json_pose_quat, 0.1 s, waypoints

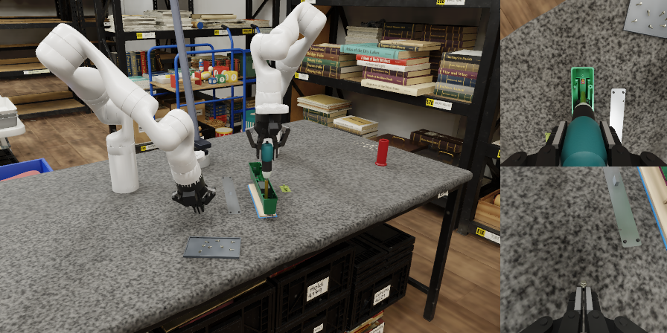R 460 -256 72, -30 36 -89, 59 80 12, 2. L 496 -34 204, 0 0 -100, -47 -88 0, 37. Camera 1412 -773 628, -75 55 -37, 59 81 1
{"right": {"position": [0.460, -0.256, 0.072], "rotation": [0.201, -0.292, -0.926, -0.130], "gripper": 0.002}, "left": {"position": [0.496, -0.034, 0.204], "rotation": [0.001, -0.970, 0.242, 0.002], "gripper": 0.037}}

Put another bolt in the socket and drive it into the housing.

{"right": {"position": [0.439, -0.240, 0.076], "rotation": [0.267, -0.342, -0.886, -0.163], "gripper": 0.000}, "left": {"position": [0.496, -0.034, 0.200], "rotation": [-0.001, -0.971, 0.240, 0.001], "gripper": 0.027}}
